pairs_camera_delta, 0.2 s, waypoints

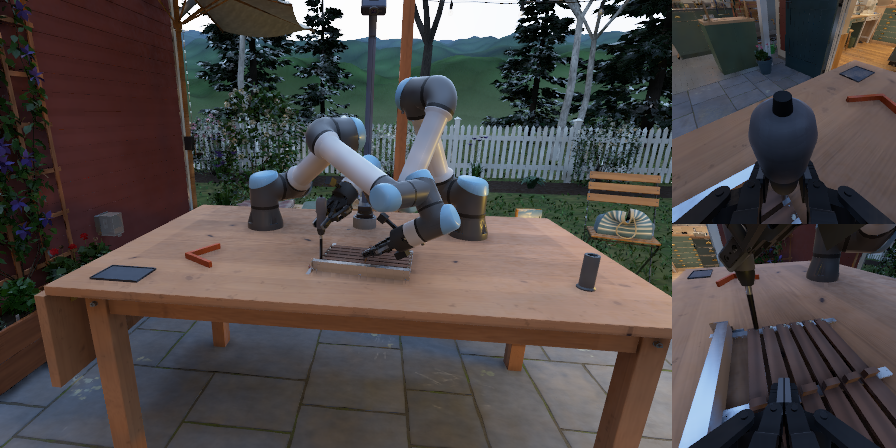R 105 91 1192, -75 38 54, 48 -25 84, 0. L -43 -8 1189, -58 71 -41, -72 -20 66, 29. Camera 470, 1 -96 -28

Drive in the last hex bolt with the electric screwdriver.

R: position x=-1 y=+3 z=+2 rotation rx=+0.1 ry=+0.2 rz=-0.2 | L: position x=+0 y=+2 z=+0 grip=-29
